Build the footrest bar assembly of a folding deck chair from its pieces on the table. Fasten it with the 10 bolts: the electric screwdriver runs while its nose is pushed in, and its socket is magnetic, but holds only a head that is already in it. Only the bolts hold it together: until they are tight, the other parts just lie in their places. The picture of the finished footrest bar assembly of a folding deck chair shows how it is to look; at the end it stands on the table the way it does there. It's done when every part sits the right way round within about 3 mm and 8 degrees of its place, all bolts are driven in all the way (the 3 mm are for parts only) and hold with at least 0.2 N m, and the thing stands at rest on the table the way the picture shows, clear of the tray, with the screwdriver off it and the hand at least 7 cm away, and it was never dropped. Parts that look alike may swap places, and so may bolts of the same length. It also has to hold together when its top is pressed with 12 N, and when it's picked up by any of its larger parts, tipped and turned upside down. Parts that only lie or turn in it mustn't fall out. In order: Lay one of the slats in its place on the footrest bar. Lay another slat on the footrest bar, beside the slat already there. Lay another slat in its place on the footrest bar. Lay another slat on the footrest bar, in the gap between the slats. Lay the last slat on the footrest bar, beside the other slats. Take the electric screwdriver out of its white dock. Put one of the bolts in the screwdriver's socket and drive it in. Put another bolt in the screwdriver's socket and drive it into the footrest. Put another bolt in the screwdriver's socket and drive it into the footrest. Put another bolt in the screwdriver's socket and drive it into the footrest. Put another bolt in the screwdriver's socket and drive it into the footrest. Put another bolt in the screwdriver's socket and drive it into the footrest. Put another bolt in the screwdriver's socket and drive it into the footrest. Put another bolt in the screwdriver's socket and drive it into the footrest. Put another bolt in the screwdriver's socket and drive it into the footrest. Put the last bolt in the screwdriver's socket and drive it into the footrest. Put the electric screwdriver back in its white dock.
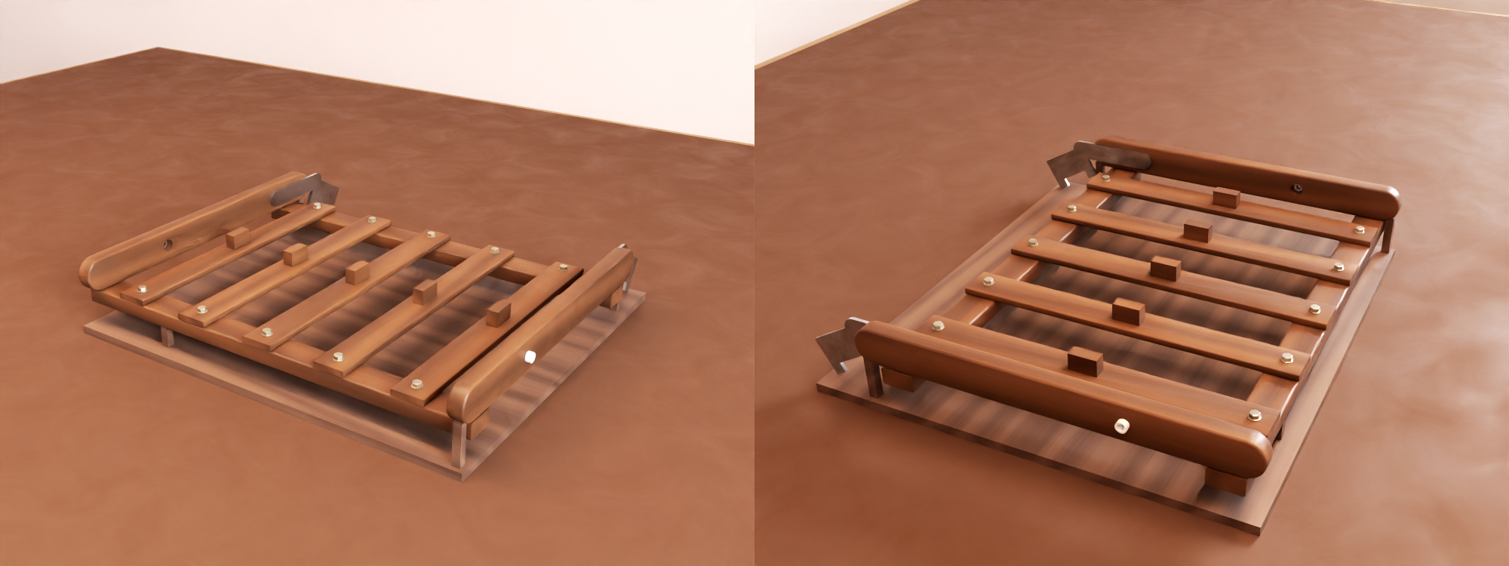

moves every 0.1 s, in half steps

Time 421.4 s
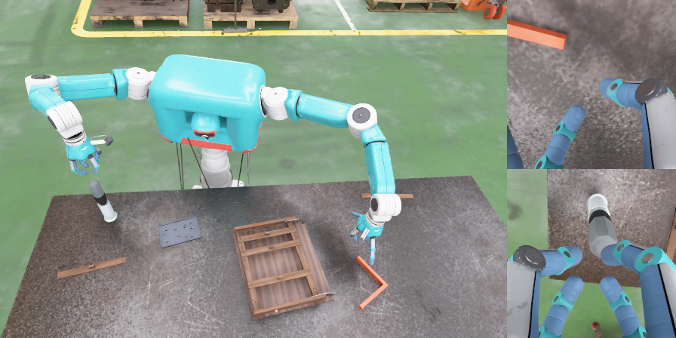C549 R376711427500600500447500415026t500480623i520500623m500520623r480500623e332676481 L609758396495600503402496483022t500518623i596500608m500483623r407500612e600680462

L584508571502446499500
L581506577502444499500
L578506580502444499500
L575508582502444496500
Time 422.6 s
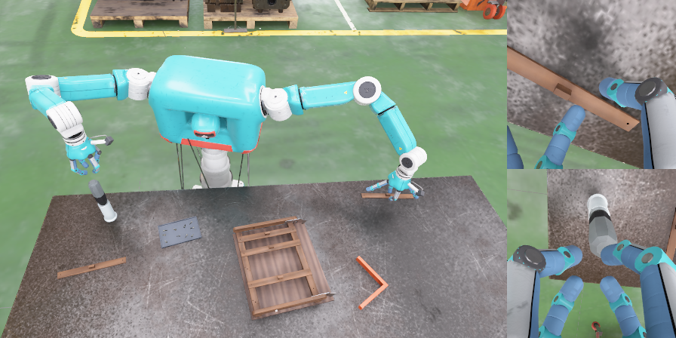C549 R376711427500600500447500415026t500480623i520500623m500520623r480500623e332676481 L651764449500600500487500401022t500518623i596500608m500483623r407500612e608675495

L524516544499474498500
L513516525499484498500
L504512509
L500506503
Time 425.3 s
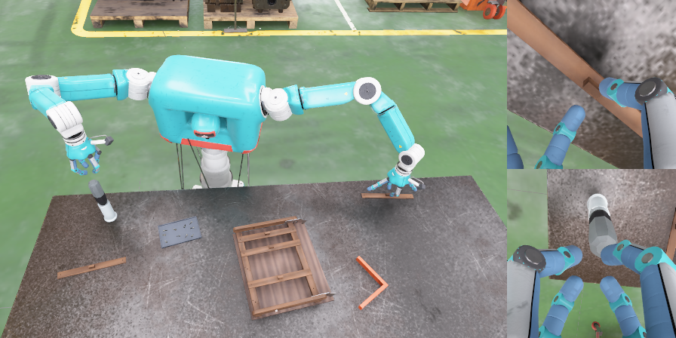C549 R376711427500600500447500415026t500480623i520500623m500520623r480500623e332676481 L654769456501600500500500400022t500518623i596500608m500483623r407500612e608675495

hold
hold
hold
hold
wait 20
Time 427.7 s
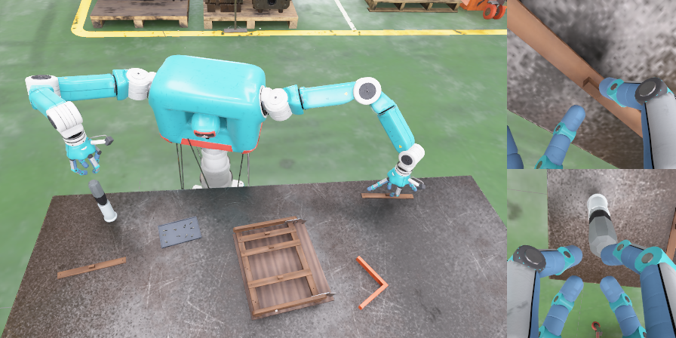C549 R376711427500600500447500415026t500480623i520500623m500520623r480500623e332676481 L654769456501600500500500400022t500518623i596500608m500483623r407500612e608675495

hold
hold
hold
hold
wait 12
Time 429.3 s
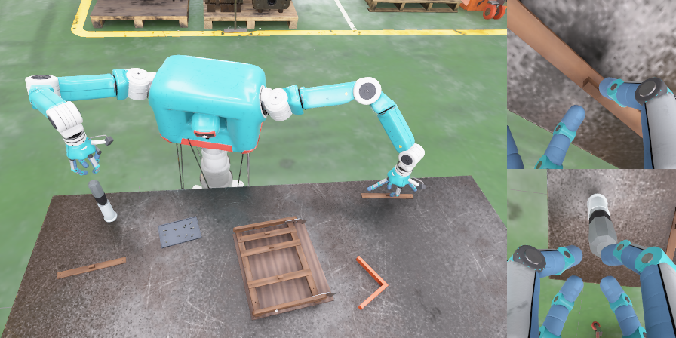C549 R376711427500600500447500415026t500480623i520500623m500520623r480500623e332676481 L654769456501600500500500400022t500518623i596500608m500483623r407500612e608675495

L500500500
L498504501
L498512501501498502500
L497516500
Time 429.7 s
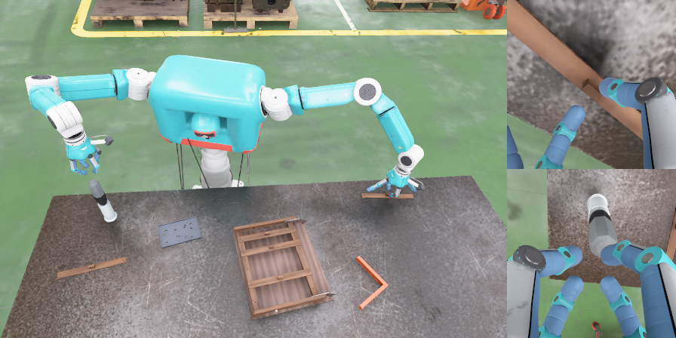C549 R376711427500600500447500415026t500480623i520500623m500520623r480500623e332676481 L654770456500600500501500400022t500518623i596500608m500483623r407500612e608675494

L497516500
L498514501
L500508500
L501502502
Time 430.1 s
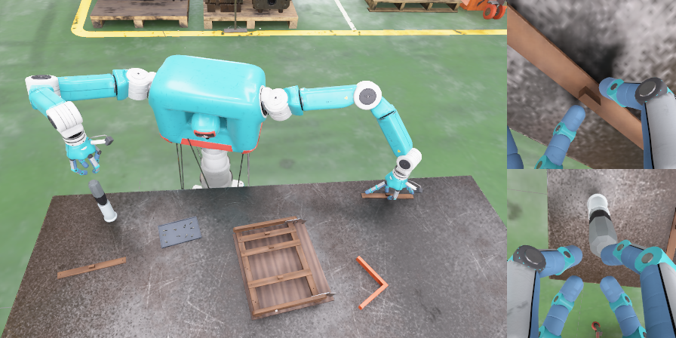C549 R376711427500600500447500415026t500480623i520500623m500520623r480500623e332676481 L653774455500600500501500400022t500518623i596500608m500483623r407500612e608677492

hold
hold
Lt500497500m500503500
Lt500495500m500505500
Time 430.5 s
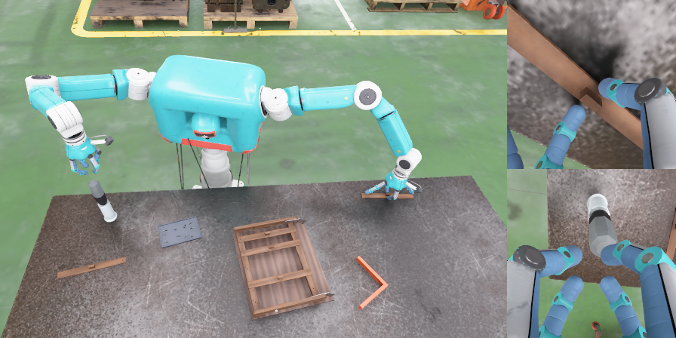C549 R376711427500600500447500415026t500480623i520500623m500520623r480500623e332676481 L654774456500600500501500400020t500517623i596500608m500484623r407500612e608677492

Lt500495500m500505500
Lt500495500m500505500
Lt500495500m500505500
Lt500495500m500505500
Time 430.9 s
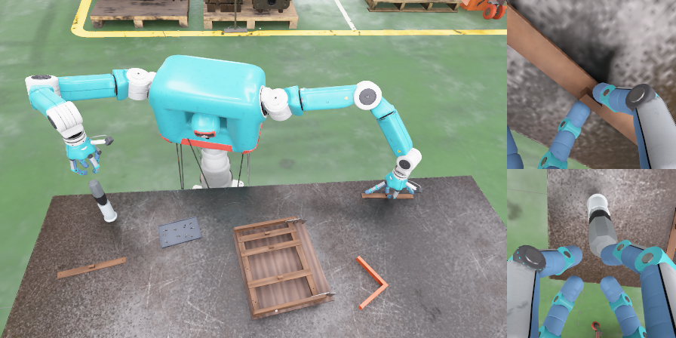C549 R376711427500600500447500415026t500480623i520500623m500520623r480500623e332676481 L654774456500600500501500400008t500510623i596500608m500489624r407500612e608677492

Lt500495500m500506500
L500498500t500500499m500506500
Lt500495497i499500501m500507496r497500497
Lt500490494i496500503m500514491r499500499
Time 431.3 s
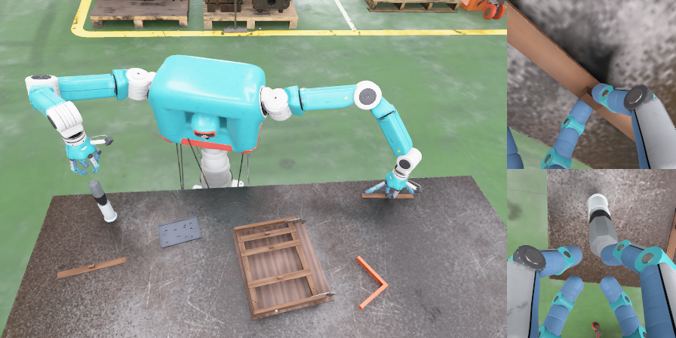C549 R376711427500600500447500415026t500480623i520500623m500520623r480500623e332676481 L654774456500600500501500400004t500510623i596500609m500492624r408500612e608677492

Lt500485491i495500504m500519486r502500502
Li495500504r504500503
Lt500486492i495500504r504500503
Li495500504r504500503
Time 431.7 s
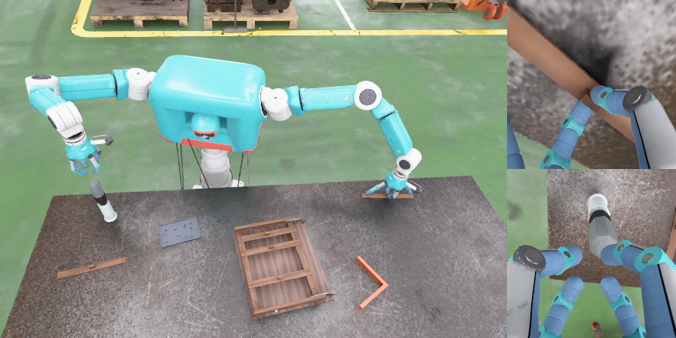C549 R376711427500600500447500415026t500480623i520500623m500520623r480500623e332676481 L654774456500600500501500400002t500508623i590500613m500493623r412500615e608677491

Li494500504r504500503
Li494500504
Li494500504m500519487
Li494500503
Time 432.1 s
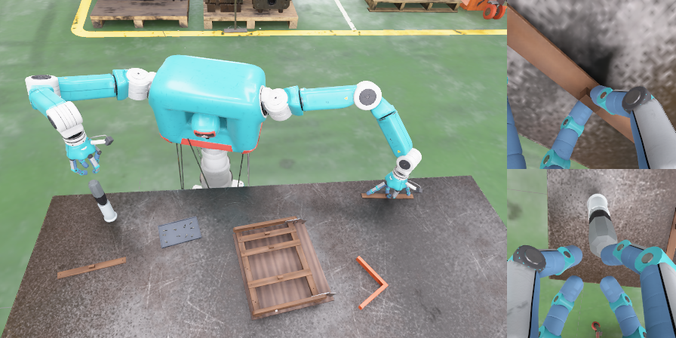C549 R376711427500600500447500415026t500480623i520500623m500520623r480500623e332676481 L653774456500600500501500400002t500508623i583500618m500492623r415500618e608677491

Li494500503
Li494500503
Li495500502
Li496500502
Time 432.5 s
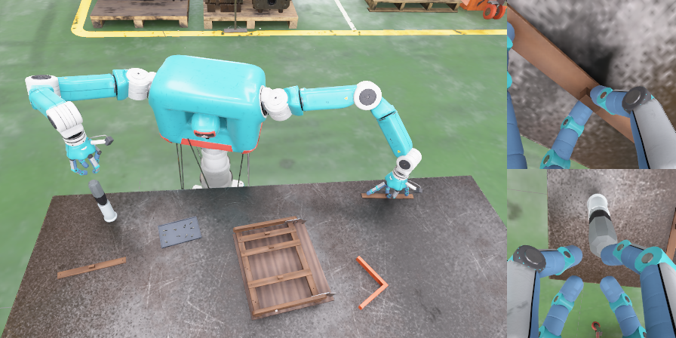C549 R376711427500600500447500415026t500480623i520500623m500520623r480500623e332676481 L653774456500600500501500400002t500508623i576500621m500492623r415500618e608677491

hold
hold
hold
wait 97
L501494502
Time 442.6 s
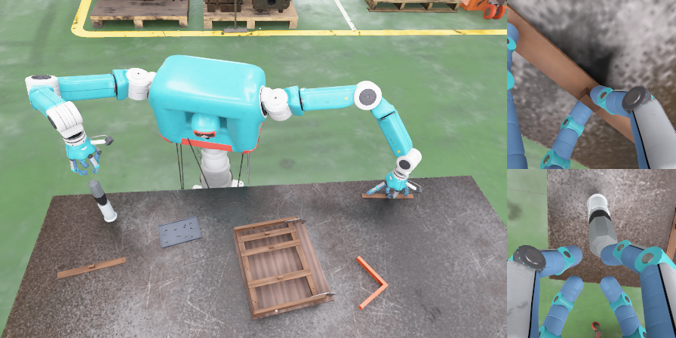C549 R376711427500600500447500415026t500480623i520500623m500520623r480500623e332676481 L654774456500600500501500400002t500508623i575500622m500492623r415500618e608677491

L501490502
L500482500
L492474496
L482468488
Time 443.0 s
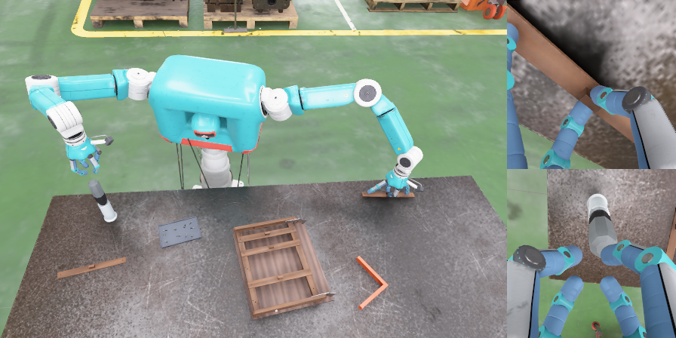C549 R377711427500600500447500415026t500480623i520500623m500520623r480500623e332676481 L652770455500600500501500400002t500508623i575500622m500492623r415500618e608676494

L465462478500498500500
L450458467
L432458459500496500500
L421464453
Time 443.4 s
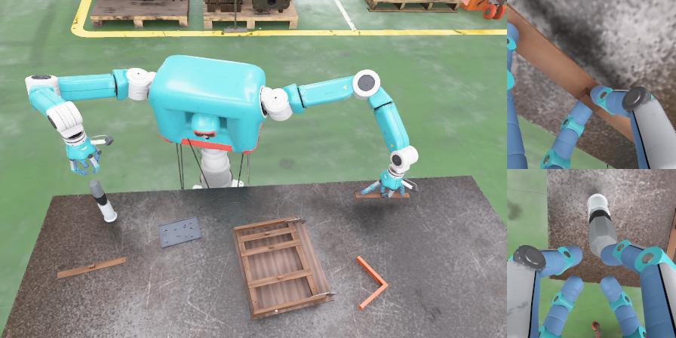C549 R376711427500600500447500415026t500480623i520500623m500520623r480500623e332676481 L640762447501600500504500400002t500508623i575500622m500492623r415500618e607672499

L413470449501496502500
L411474445501494502500
L411474445500494500500
L413474446500496500500
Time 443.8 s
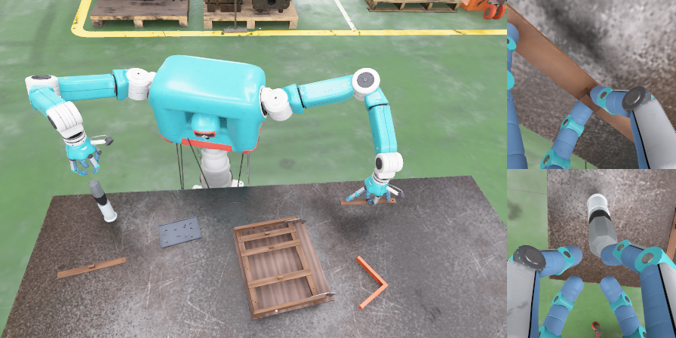C549 R376711427500600500447500415026t500480623i520500623m500520623r480500623e332676481 L621757434501600500507500400002t500508623i575500622m500493623r415500618e607671498

L413478449500496500500
L413484449498494501500
L414486448500494503500
L415484445501496502500
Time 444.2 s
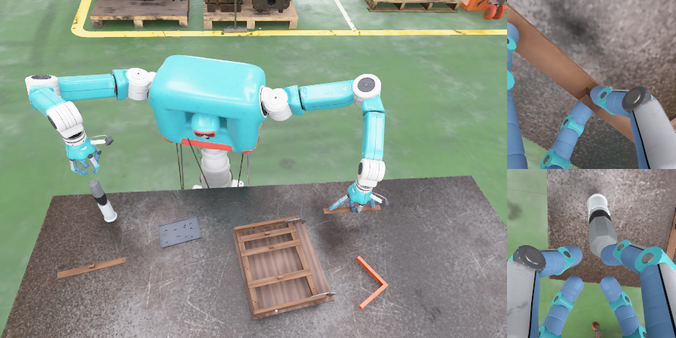C549 R376711427500600500447500415026t500480623i520500623m500520623r480500623e332676481 L602754422500600500511500401002t500508623i575500622m500493623r415500618e607673491

L413486442500496500500
L411490443500496500500
L409492447500496500500
L408494449500494500500
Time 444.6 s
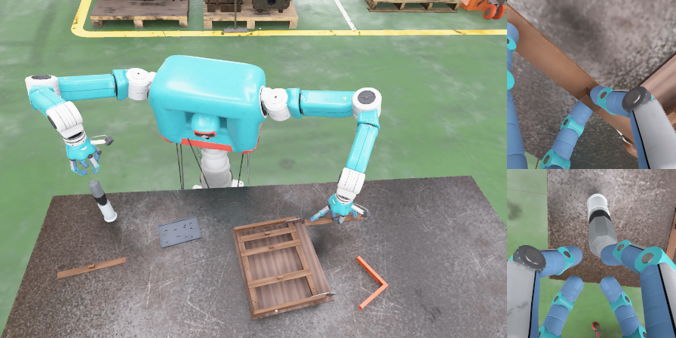C549 R376711427500600500447500415026t500480623i520500623m500520623r480500623e332676481 L582752409500600500514500401002t500508623i575500622m500493623r415500618e605677477

L412496447
L415500445498496501500
L412500447498494501500e463516423
L409498447
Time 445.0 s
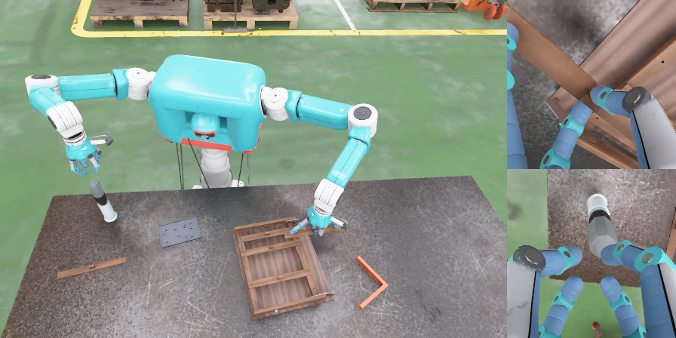C549 R377711426500600500447499415026t500480623i520500623m500520623r480500623e332676481 L563753397500600500518500402002t500508623i575500622m500493623r415500618e599681461

L411500445500496500500
L415506445500494500500
L417506441
L418508443500496500500
